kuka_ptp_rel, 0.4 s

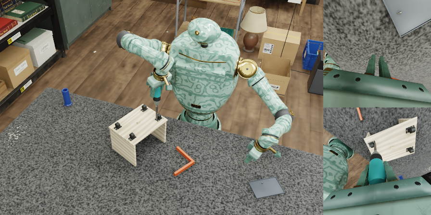R joints 142 25 -105 93 -103 133 -45, 462 -144 1105, -12 -20 -97, 86 -51 0, 37. L joints 45 51 -18 99 130 -139 -28, 484 349 841, -6 -29 -95, 96 -28 3, 11. Torso joints 229. Base. Camera 1602 268 2087, -71 -24 -66, -33 94 2

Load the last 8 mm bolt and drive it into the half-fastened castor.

R: PTP_REL {A1 0.11, A2 0.03, A3 0.02, A4 0.03, A5 0.02, A6 0.06, A7 -0.03}
R: GRIP(0.0)
L: PTP_REL {A1 3.19, A2 -0.86, A3 -1.97, A4 -6.20, A5 -8.22, A6 -2.95, A7 -32.54}
